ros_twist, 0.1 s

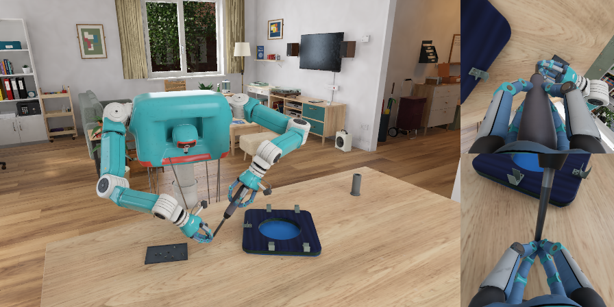R 468 8 44, -1 70 -72, 75 -47 -47, 0, tips 0 -4 123, 5 0 123, 0 6 124, -6 0 124. L 478 109 178, -7 -55 -83, 93 -35 15, 22, tips 0 17 122, 18 0 122, 0 -18 122, -17 0 122. Base. Camera 1447 -210 703, -91 28 -32, 30 95 -2

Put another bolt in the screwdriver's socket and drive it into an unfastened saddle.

right_twist: {linear: {x: 0.000, y: 0.000, z: 0.005}, angular: {x: 0.00, y: 0.00, z: 0.00}}
right_gripper: {position: 0.000}
right_thumb: {thumb_x: 0.000, thumb_y: 0.000, thumb_z: 0.000}
right_index: {index_x: 0.000, index_y: 0.000, index_z: 0.000}
right_middle: {middle_x: 0.000, middle_y: 0.000, middle_z: 0.000}
right_ring: {ring_x: 0.000, ring_y: 0.000, ring_z: 0.000}
left_twist: {linear: {x: 0.007, y: -0.001, z: 0.002}, angular: {x: -0.01, y: -0.34, z: -0.58}}
left_gripper: {position: 0.007}
left_thumb: {thumb_x: 0.000, thumb_y: 0.000, thumb_z: 0.000}
left_index: {index_x: 0.000, index_y: 0.000, index_z: 0.000}
left_middle: {middle_x: 0.000, middle_y: 0.000, middle_z: 0.000}
left_ring: {ring_x: 0.000, ring_y: 0.000, ring_z: 0.000}
cmd_vel: {linear: {x: 0.000, y: 0.000}, angular: {z: 0.00}}
